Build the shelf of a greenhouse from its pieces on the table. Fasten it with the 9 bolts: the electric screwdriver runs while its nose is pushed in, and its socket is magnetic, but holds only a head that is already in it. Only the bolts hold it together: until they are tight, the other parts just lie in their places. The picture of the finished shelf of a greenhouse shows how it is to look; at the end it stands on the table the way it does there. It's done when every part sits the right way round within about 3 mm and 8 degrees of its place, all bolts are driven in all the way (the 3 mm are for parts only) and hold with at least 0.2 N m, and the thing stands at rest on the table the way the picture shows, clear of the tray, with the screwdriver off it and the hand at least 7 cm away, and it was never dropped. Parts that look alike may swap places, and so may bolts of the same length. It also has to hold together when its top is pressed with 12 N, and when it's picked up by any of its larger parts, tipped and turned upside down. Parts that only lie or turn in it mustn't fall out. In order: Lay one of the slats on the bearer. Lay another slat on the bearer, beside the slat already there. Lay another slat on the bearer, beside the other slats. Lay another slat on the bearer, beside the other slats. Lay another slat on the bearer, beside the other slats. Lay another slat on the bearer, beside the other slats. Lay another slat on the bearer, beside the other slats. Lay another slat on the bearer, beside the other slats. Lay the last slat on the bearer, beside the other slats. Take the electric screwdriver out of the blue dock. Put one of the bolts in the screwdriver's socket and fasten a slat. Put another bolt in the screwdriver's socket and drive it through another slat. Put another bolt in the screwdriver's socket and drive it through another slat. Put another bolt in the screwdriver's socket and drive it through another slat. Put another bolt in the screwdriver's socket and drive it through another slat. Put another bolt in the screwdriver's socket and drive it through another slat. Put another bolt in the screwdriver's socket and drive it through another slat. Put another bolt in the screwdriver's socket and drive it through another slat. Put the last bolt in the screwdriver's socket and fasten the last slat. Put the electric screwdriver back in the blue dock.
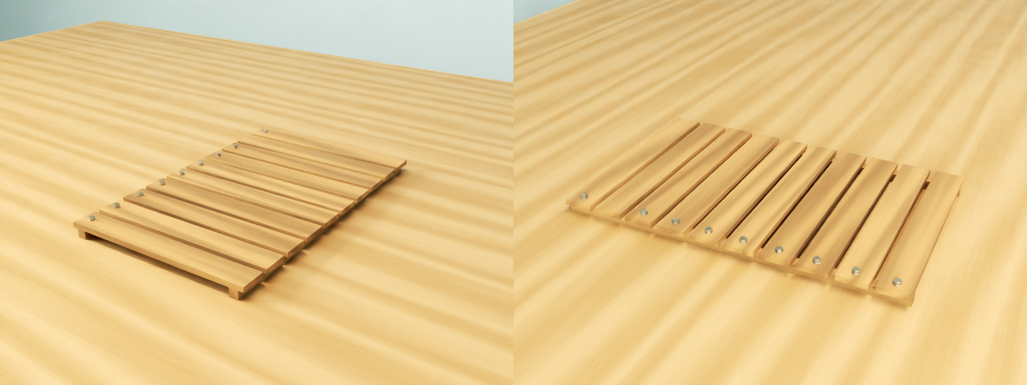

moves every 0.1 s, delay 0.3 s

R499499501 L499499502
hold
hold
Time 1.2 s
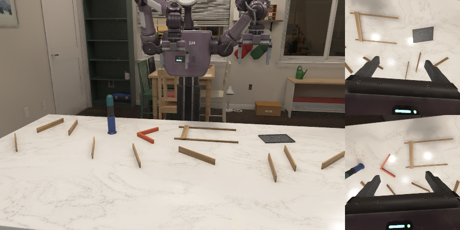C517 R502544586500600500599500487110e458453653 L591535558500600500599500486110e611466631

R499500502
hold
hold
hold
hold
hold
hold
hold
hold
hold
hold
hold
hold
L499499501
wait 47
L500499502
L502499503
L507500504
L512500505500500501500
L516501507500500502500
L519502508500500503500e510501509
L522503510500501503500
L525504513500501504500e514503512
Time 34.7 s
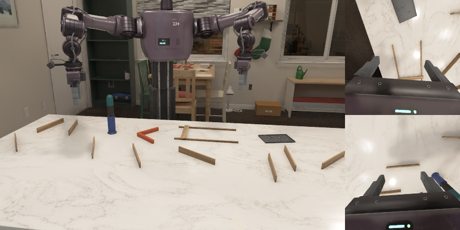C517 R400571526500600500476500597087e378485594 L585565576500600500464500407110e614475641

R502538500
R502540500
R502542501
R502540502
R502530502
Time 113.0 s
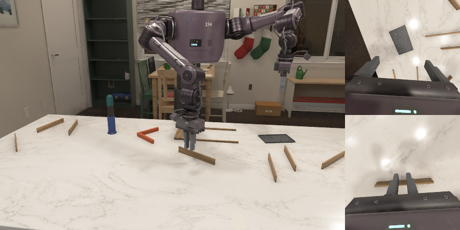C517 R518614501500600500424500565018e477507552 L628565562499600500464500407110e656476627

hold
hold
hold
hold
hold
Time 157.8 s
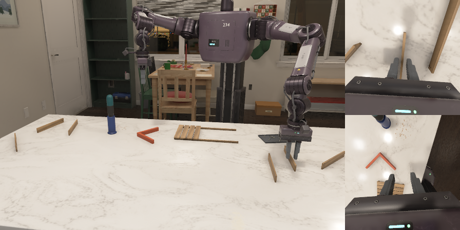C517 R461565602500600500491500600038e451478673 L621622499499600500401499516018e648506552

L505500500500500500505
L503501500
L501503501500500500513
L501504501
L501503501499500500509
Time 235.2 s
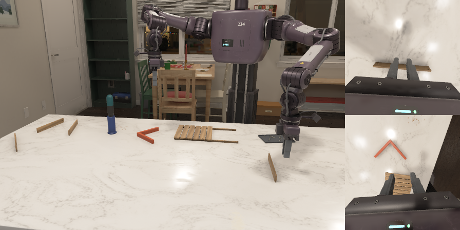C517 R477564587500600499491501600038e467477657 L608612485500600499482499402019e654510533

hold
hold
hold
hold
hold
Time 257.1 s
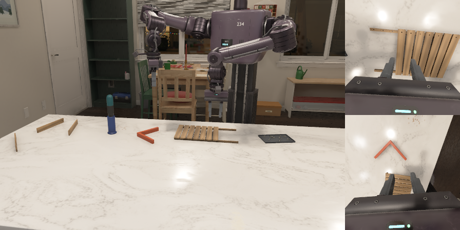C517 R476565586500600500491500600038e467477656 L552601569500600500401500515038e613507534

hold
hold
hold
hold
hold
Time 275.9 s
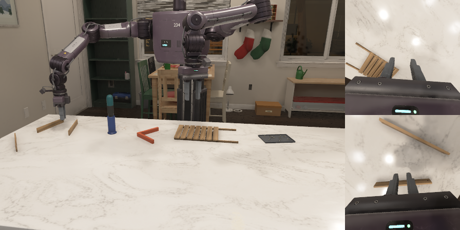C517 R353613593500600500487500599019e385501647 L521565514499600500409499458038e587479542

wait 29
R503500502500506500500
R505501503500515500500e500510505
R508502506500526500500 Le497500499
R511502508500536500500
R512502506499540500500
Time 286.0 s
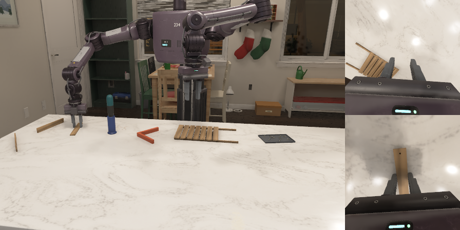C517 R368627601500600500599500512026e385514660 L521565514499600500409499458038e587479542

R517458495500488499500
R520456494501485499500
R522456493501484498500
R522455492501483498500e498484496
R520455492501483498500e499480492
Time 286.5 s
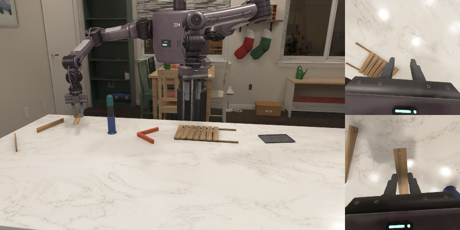C517 R373610599501600500597499524026e384507665 L521565514499600500409499458038e587479542

R520455491501483498500e499475488 Le497499498
R521456489501483498500e500469484
R524459490502480499500e502469482 Le498503499
R529463489502477498500e505466478
R536473487503473498500e508467472
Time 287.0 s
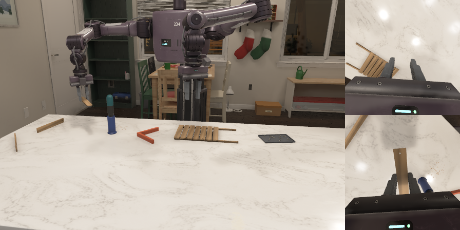C517 R384585595504600502584496554026e383496664 L520565514499600500409499459038e587479542

R540480483503468498500e512464464
R543489482503465498500e515469459
R543493480503464498500e519473456
R543497480503463499500e524477453
R543499480503462499500
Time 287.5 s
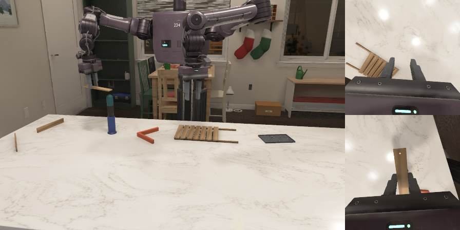C517 R399569589504600507555492583026e387478652 L521565514499600500409499458038e587480542

R544499481504463500500
R544498480504463500500
R543499480503463501500e536490458
R543500480502463501500
R541500481502464502500
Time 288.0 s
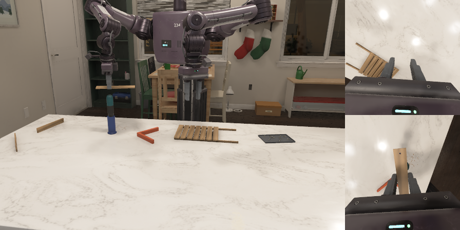C517 R422567578498599515488485598026e400467628 L521565514499600500409499458038e587480542

R537500482502467502500
R528500486501475501500
R518500492501484501500
R508500498500492500500
R501499501
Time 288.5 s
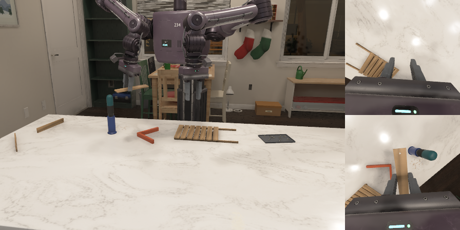C517 R448567566482597515425477562026e421463609 L521565514499600500409499458038e587480542

hold
hold
hold
hold
hold
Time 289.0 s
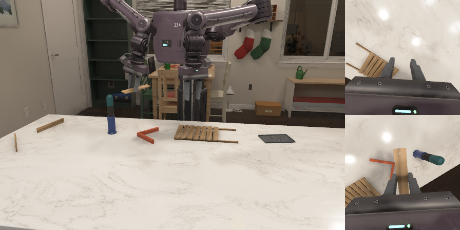C517 R453567563480597512416476550026e426463606 L521565514499600500409499459038e587479542

hold
hold
B498503503
B493511509
B486520517
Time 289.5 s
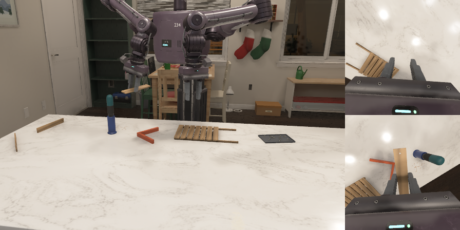C517 R453567563480597512417476550026e426463606 L521565514499600500409499458038e587480542

R505498501500500501500 B479529526
B472537533
B467543538
B464547542
B462550546
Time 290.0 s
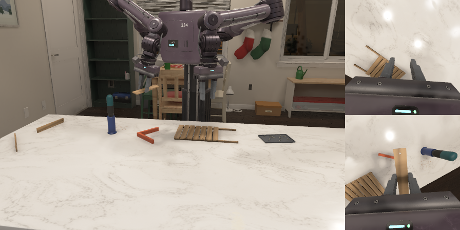C517 R470567561479597511414477544026e438462603 L541565516500600500412500453038e603480547

B462551547
B462551546
R499500502 B463549544
B466545540
B471539535
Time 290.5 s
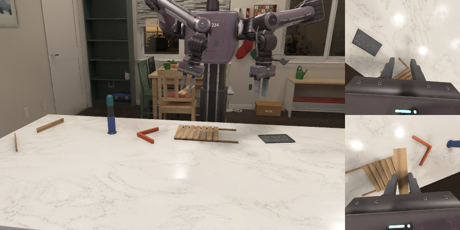C517 R520567560477597507408476529026e480462596 L597565528499600500421499439038e651480568

B476532529
B482524522
B489515514
B496506506
hold
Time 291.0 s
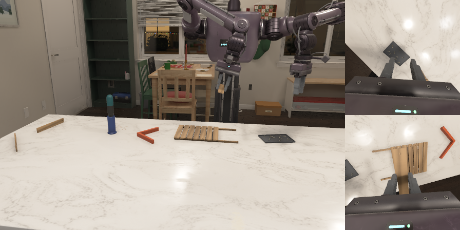C517 R560567566476597504404476517026e516463596 L641565544499600499430499429038e689479592

hold
hold
hold
hold
hold
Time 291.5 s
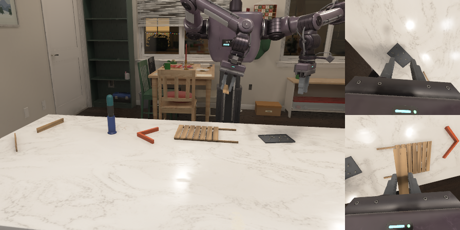C517 R563567566477597504404476515026e522463596 L644565546500600500431500428038e696479597

hold
hold
hold
hold
hold
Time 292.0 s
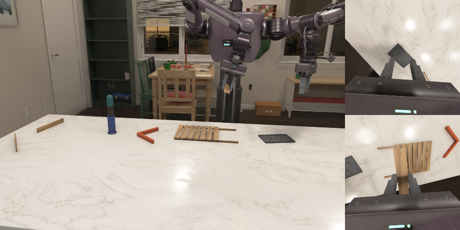C517 R564567567476597504404476515026e523463596 L645565546499600499431499427038e696480597

hold
hold
hold
hold
hold
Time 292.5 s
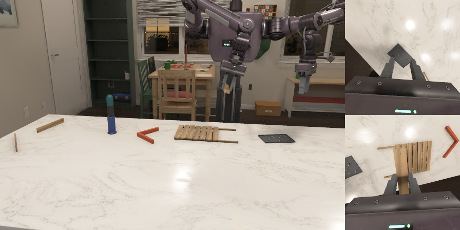C517 R564567566476597504404476515026e523463596 L645565546499600500431499427038e696480597

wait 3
R499506502
R499516502
R498529502
R497540502
R496547502
R496550501
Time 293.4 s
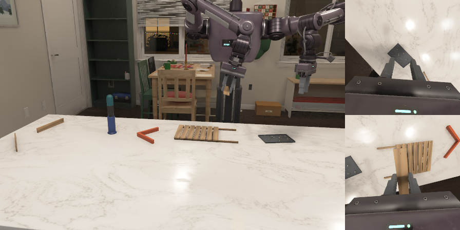C517 R564570567476597504404476515026e523465595 L645565546499600499431499427038e696480597

R497552501
R497552500e506541491
R498549500
R498545500e505540496
R499534500e501536499
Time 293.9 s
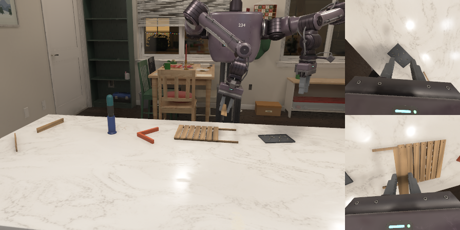C517 R562596567476597504404476515026e527481589 L645565546500600500431499427038e696480597

R498522501 Le498500498
R499510501
hold
hold
hold
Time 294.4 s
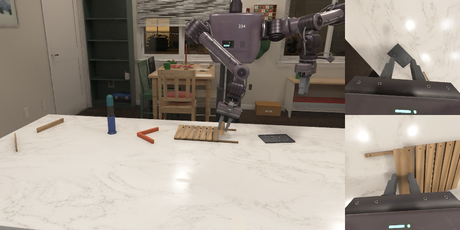C517 R562617566476597504404476515026e529500587 L645565546499600499431499427038e696480597

hold
R499499501500499500500
hold
hold
hold
hold
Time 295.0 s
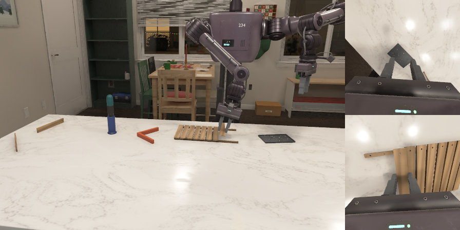C517 R562619566476597504404476514026e529500587 L645565546500600500431499427038e696480597

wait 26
R499501501e499506500
R500506501
R500509501e501514501
R500508501
R499507501e500512501
R500506502
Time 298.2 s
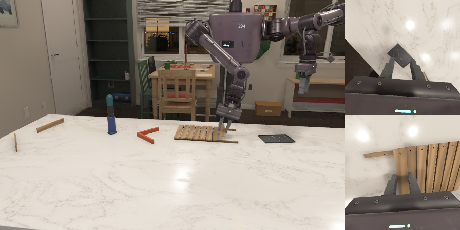C517 R562620566476597504404476514026e529502587 L645565546499600500431499427038e696480597

R499503502
R499501501
R499501501
R500501501
R499501502
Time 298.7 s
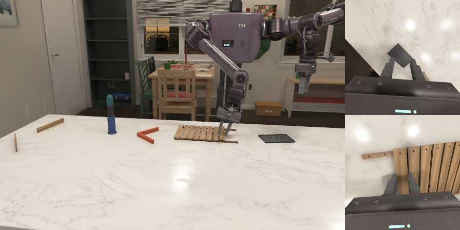C517 R562624566476597504404476514026e528507588 L645565546499600500431499427038e696480597

R499501502
hold
hold
R499500501500501500500
hold
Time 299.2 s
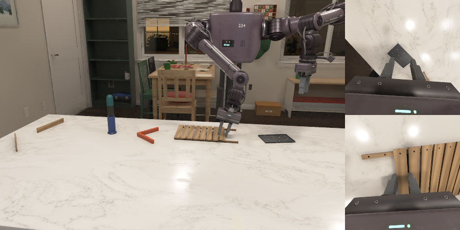C517 R562625566476597503404476514026e529507588 L645565546499600500431499427038e696480597

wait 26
R499500502500500500515
R499500502500500500504
hold
hold
R499498501500500500495
R499494500500500500496
R500487501500500500506
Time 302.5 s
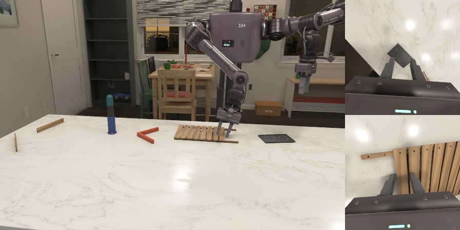C517 R562625566476597504404476514037e528507588 L645565546499600500431499427038e696480597

R499477502500500498500
R498467502499500495506
R496461503498500490500
R496460504497500485500
R496468504497500485500
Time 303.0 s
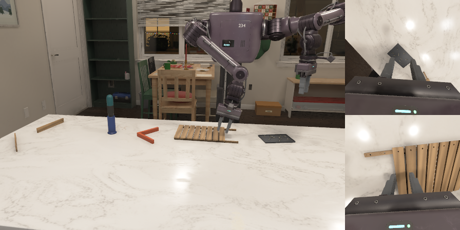C517 R562619567477597504404477514032e526504588 L645565546499600500431499427038e696480597

R497478504498500489500
R499490503
R501497501
hold
hold
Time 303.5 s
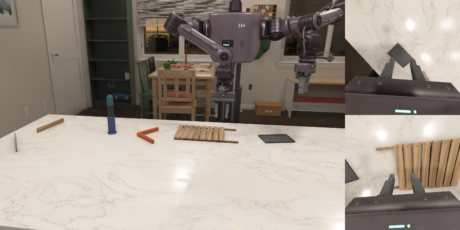C517 R560601568500600499401500515038e503492593 L645565546500600499431499427038e696480597

hold
hold
hold
hold
hold
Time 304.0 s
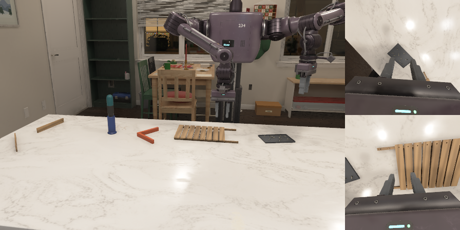C517 R561601568500600500401500515038e503491593 L645565546499600500431499427038e696480597

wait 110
R496499501500501500496
R489497502500503500500e493496503
R480494503500507500495
R467490504500513499500
R457487505500517499496
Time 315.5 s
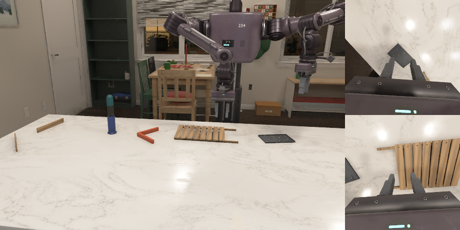C517 R560601568500600500401500515038e502491593 L645565546499600500431499427038e696480597

R452486505500519500500
R451487505500520500497e468492526
R450487505500520500500
R449488504500520500500
R449489505501520501500
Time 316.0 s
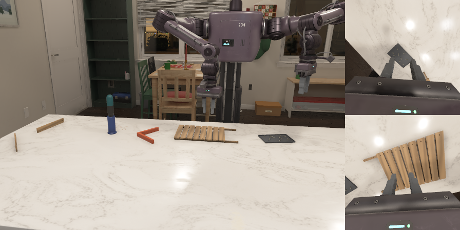C517 R544596569501600500407501536029e486488602 L645565546500600500431499427038e696479597

R449488505500520501495
R449487506500520500500
R450486506500520500500e484498531
R452485506500520500500
R453485506500520500497
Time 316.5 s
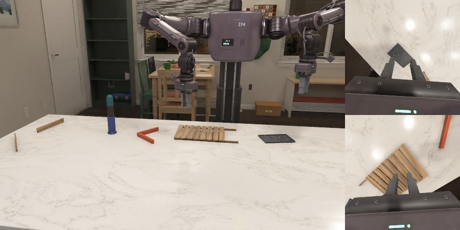C517 R516590570500600500427500569021e469486620 L645565546499600500431499427038e696479597

R451484505500520501500
R449485505501520501500e493499518
R449486505500520500500
R449487505500520500500
R450487506500520501500
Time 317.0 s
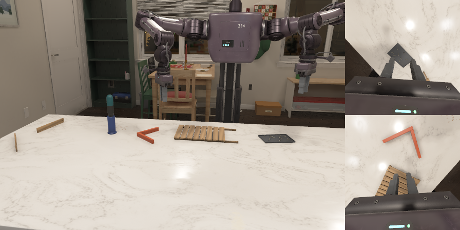C517 R489582572501600499459501591018e461486638 L645565546499600499431499427038e696480597

R451486505500520501500
R451486505500520501500
R451486505500520501500e502495495
R453487505500519500500
R458487504500517500500
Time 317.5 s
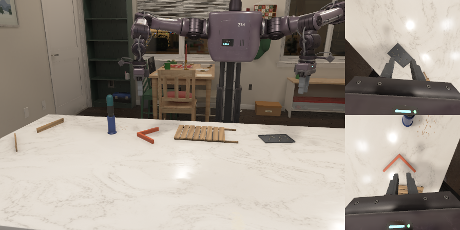C517 R458574574500600500500500600018e458487646 L645565546500600500431499427038e696479597

R469491504500512501500
R481493503500508501500
R492496502
hold
hold
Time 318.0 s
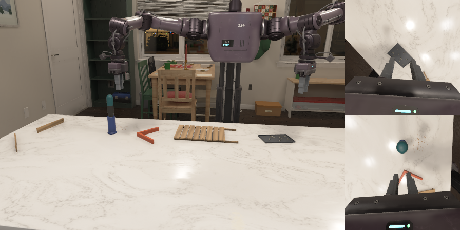C517 R434568575501600500532500595018e459486644 L645565546500600499431499427038e696480597

hold
hold
hold
hold
hold
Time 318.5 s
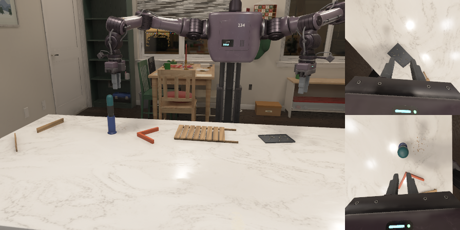C517 R431567576500600500535500594018e459486643 L645565546500600500431499427038e696480597

B500499500
B500495500
B500488500
B500479500
B500471500
B500464500
B501458500
